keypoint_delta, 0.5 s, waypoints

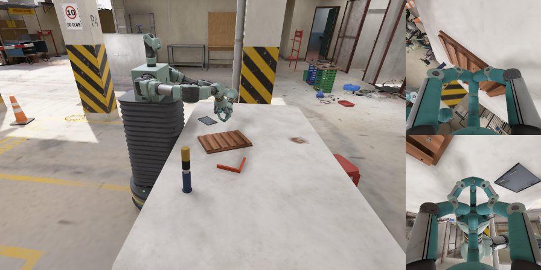R 146 556 1415, 25 82 52, -59 -29 75, 14, tips 0 -15 133, 12 7 133, -13 7 133. L 145 631 1411, -33 66 -68, 29 75 59, 0, tips 0 8 131, 7 -4 131, -7 -4 131. Base. Camera 702, 0 47 88, 100 0 0

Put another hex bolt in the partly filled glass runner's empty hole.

R497518494502503495497501502i500500500m500500500 L500500500499497498502503503t500499499i497501498m503501498 B500500500
